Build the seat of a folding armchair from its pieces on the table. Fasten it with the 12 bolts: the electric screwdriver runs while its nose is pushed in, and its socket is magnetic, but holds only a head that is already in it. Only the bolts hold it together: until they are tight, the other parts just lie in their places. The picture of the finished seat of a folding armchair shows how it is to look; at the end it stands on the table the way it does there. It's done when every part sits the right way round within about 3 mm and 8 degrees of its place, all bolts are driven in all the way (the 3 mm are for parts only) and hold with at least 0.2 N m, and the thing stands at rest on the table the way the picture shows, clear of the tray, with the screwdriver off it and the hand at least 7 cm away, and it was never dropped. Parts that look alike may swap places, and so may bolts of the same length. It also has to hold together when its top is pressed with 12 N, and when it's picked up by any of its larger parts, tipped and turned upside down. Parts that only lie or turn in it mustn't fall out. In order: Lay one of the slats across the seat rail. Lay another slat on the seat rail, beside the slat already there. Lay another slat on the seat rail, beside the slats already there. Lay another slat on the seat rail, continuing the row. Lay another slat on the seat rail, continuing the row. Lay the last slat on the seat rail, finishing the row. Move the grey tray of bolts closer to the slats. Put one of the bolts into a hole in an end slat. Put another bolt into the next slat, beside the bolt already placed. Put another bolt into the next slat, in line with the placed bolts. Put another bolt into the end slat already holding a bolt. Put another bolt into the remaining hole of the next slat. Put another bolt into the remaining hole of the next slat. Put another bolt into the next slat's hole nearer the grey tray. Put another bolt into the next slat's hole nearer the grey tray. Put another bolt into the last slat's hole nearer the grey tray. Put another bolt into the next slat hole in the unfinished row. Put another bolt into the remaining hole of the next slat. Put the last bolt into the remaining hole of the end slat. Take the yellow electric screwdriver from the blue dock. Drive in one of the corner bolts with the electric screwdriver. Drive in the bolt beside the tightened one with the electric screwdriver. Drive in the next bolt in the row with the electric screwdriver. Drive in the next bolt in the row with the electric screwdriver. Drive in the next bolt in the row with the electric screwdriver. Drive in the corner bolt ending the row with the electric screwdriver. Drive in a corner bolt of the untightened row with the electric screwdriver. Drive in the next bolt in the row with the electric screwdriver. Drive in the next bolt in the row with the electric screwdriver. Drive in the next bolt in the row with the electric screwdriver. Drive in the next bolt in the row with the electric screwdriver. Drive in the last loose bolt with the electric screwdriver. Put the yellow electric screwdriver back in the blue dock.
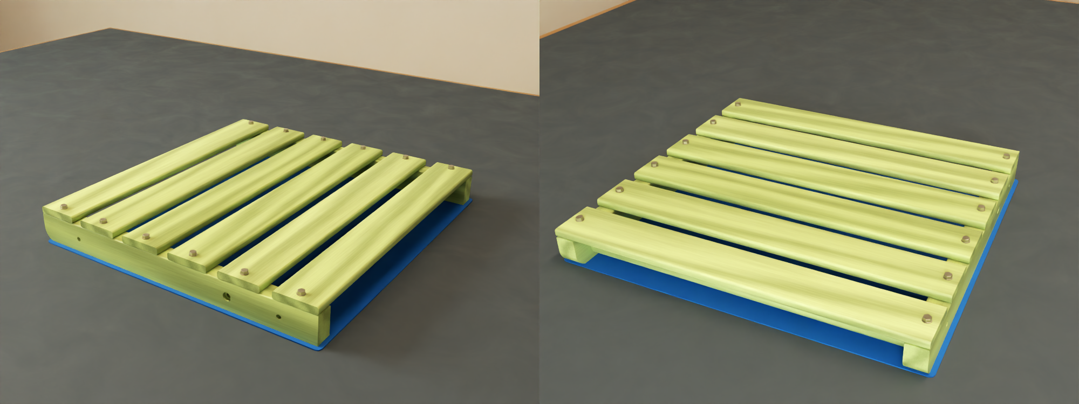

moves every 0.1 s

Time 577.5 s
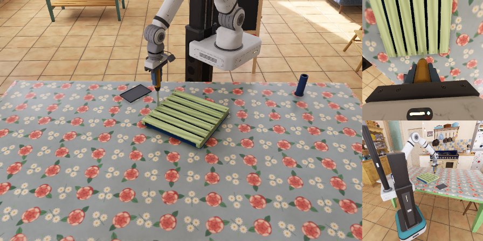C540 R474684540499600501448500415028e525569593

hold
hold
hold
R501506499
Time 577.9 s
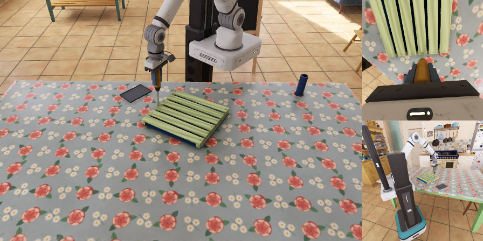C540 R474684540499600501448500415028e525569593

hold
hold
R501506500
hold
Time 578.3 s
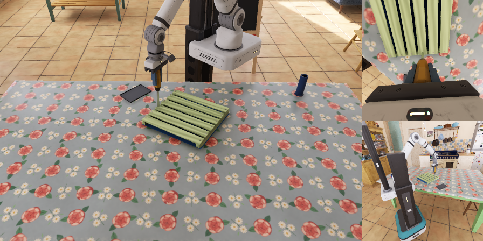C540 R474684540499600501448500415028e525569593

hold
hold
hold
R501506499
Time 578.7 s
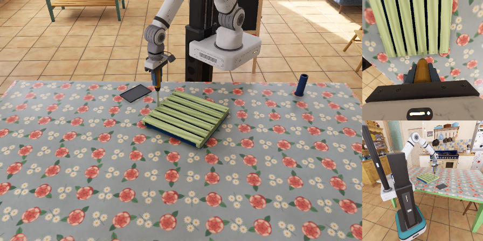C540 R474685540499600501448500415028e525569593

hold
hold
R501506500
hold
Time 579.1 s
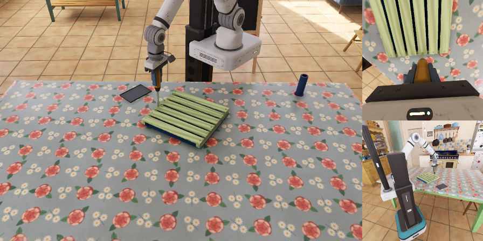C540 R474685540499600501448500415028e524569593

hold
hold
hold
hold
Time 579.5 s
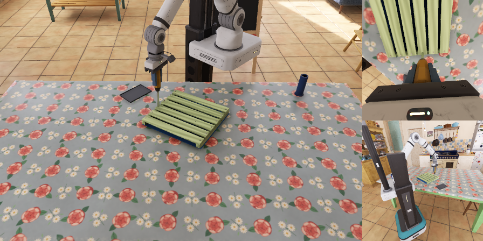C540 R474685540499600501448500415028e524569593

hold
hold
hold
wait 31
R501503499
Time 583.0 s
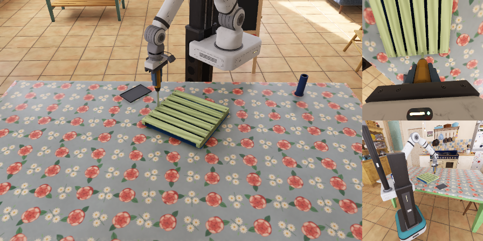C540 R474685540499600501448500415028e524569593

R500497499
R502490502
R506484509
R512481517
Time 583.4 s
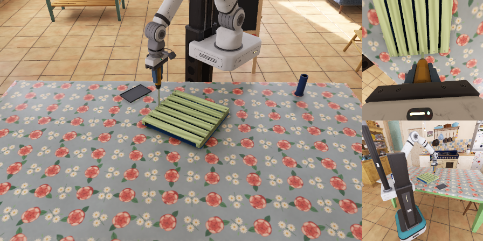C540 R475680542499600500448500415028e526567595

R515488523
R515499522
R511504517
R507504511
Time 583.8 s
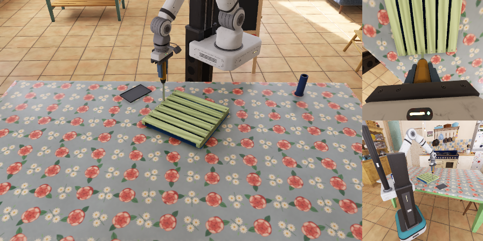C540 R480680550499600500448500415028e530562601

hold
hold
hold
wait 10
R500501500
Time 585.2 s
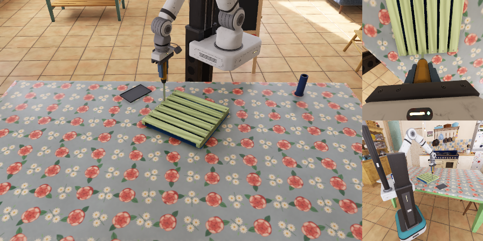C540 R481680550500600500448500415028e530562601

R500504501
R500506501
R500506500
R500505500
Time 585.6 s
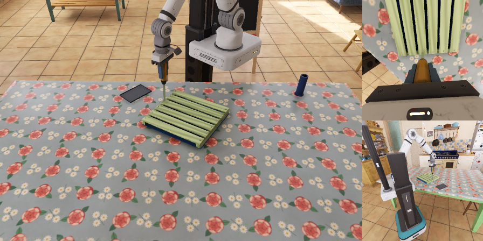C540 R481682550500600501448500415028e530562601

R500506500
hold
R501503500
R501504500
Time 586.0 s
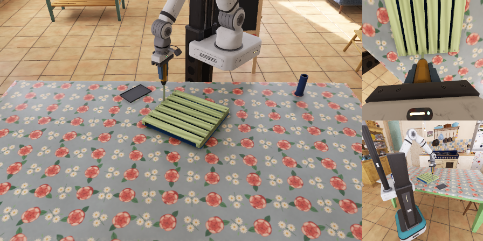C540 R481683550499600501448500415028e529563600

hold
R501505500
hold
hold
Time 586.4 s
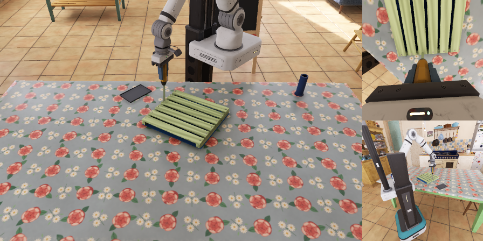C540 R481683550499600501448500415028e529563600

R501505500
hold
hold
hold
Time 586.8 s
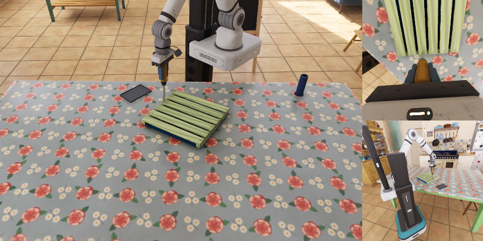C540 R481684550499600501448500415028e529563600

R501505500
hold
hold
R501505500
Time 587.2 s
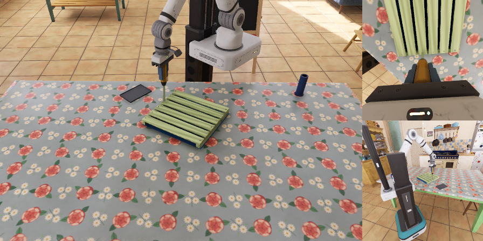C540 R481684550499600501448500415028e529563600

hold
R500506500
hold
hold
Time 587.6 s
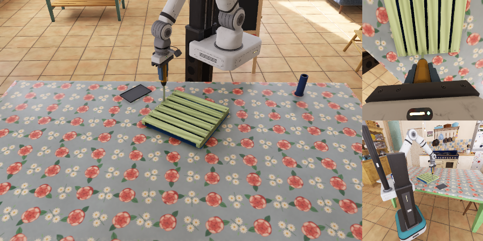C540 R480684550499600501448500415028e529563600

hold
hold
hold
hold
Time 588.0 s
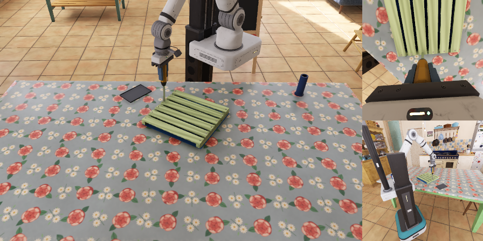C540 R480684550499600501448500415028e529563600

hold
R501505499
hold
R501506500
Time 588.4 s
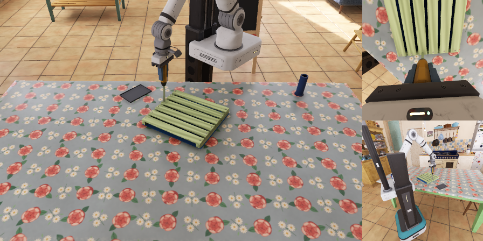C540 R481684550499600501448500415028e529563600

hold
R501505500
hold
hold
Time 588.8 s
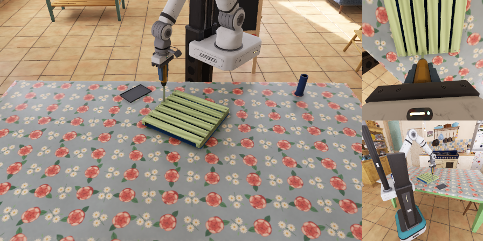C540 R481685550499600501448500415028e529563600

R501506500
hold
hold
hold
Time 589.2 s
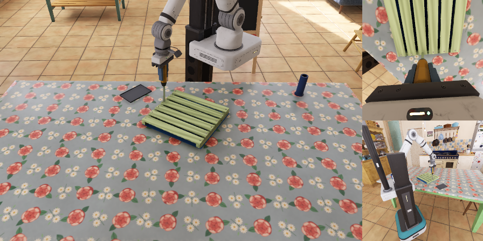C540 R481685550499600501448500415028e529563600

hold
hold
hold
hold
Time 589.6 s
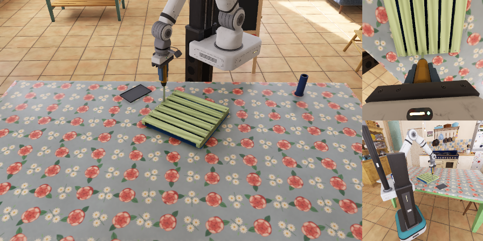C540 R481685550499600501448500415028e529563600

hold
R501506499
hold
hold
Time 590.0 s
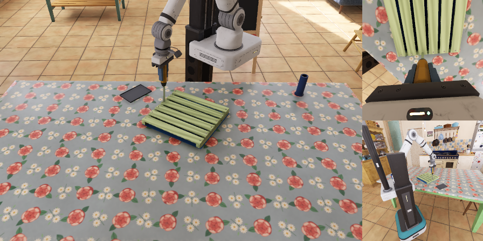C540 R481685550499600501448500415028e529564599

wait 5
R501501500
R500495500
R503487504
R508481510
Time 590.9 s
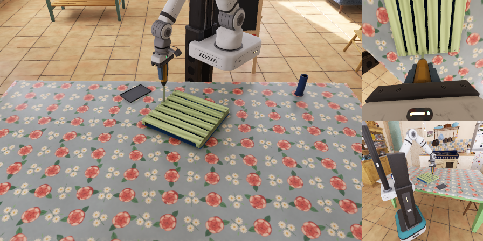C540 R480684550499600501448500415028e530562601

R514480518
R516490524
R514501522
R510506516
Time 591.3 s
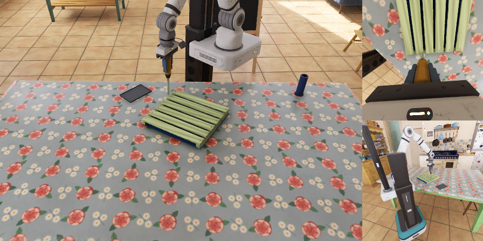C540 R486679559499600500448500415028e535557608

R505505508
hold
hold
hold
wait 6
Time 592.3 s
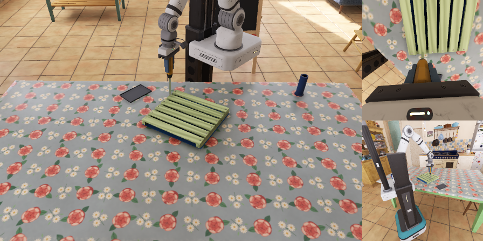C540 R487680561500600500448500415028e535557608

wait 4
R501502501
R501504501
R500506500
R500505500
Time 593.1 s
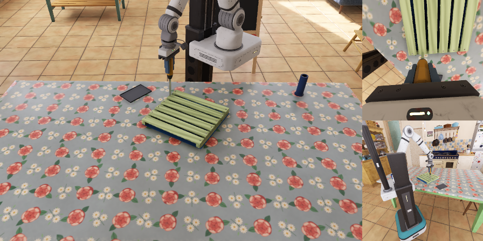C540 R488682561500600500448500415028e535557607

R500505500
R501506500
hold
hold
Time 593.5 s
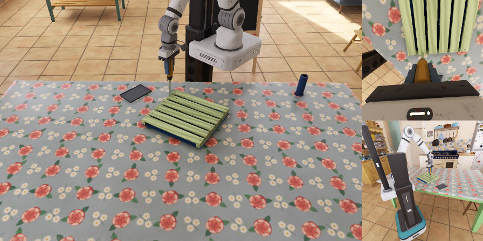C540 R487683561499600500448500415028e534558607

R501503501
R502504501
R502505501
hold
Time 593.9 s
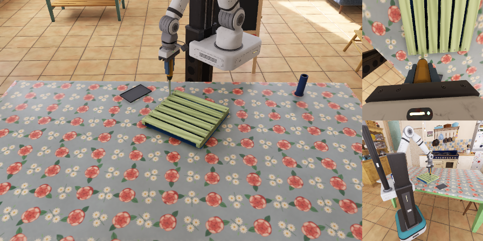C540 R488683561499600501448500415028e534558607

R500504500499500499500
R501504500
hold
hold
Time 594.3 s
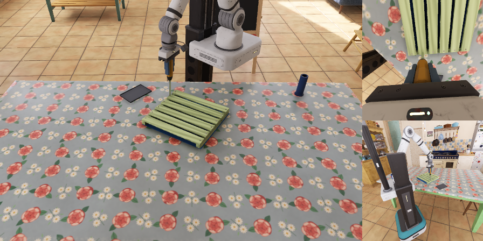C540 R488683561499600501448500415028e534558607

R500504500
hold
R501505500
hold
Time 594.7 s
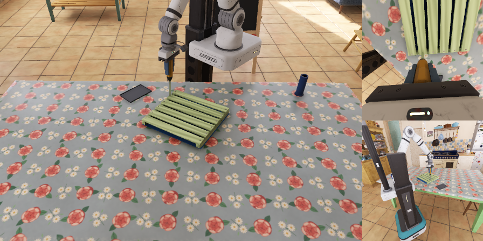C540 R487684561499600501448500415028e534558607

hold
R500504499
R500505499
hold
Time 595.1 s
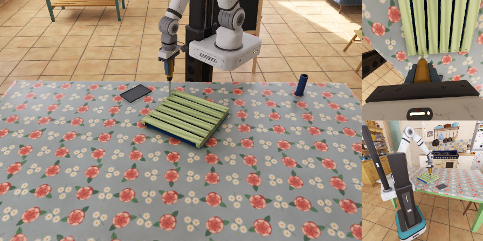C540 R487684561499600501448500415028e534558606

R501505500
hold
hold
hold
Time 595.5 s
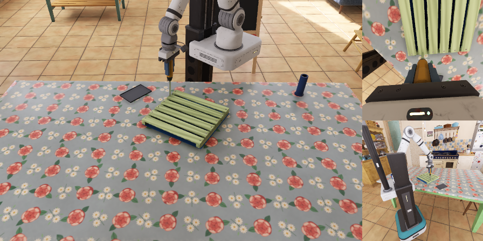C540 R487684561499600501448500415028e534558606

hold
hold
R501505500
hold
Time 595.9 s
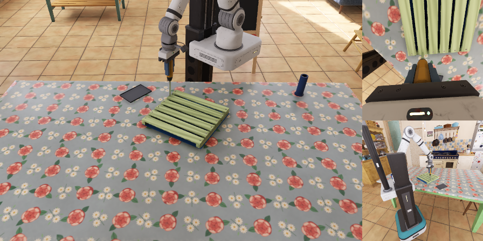C540 R487684561499600501448500415028e534558606

hold
R501505499
hold
hold
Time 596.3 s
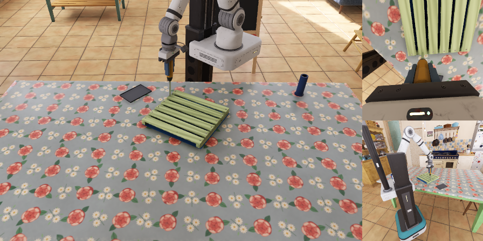C540 R487684561499600501448500415028e534558606

R501505500
hold
hold
hold
